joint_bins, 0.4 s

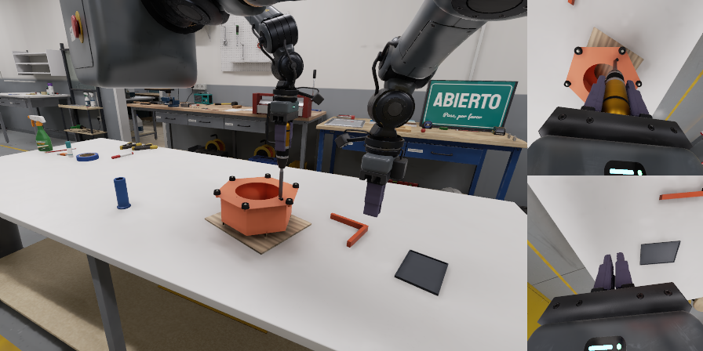R joints 66 81 -84 122 -76 -13 -156, 332 -401 970, 0 0 -100, 97 25 0, 9. L joints 117 -13 -119 101 -51 19 -41, 352 -103 1048, 0 0 -100, -91 -42 0, 35. Torso joints 517. Base. Camera -178 -644 1221, 61 72 -33, 77 -64 2

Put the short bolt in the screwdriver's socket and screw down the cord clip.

128 128 128 128 128 128 128 26 127 128 128 127 128 128 128 0 128 128 128 128
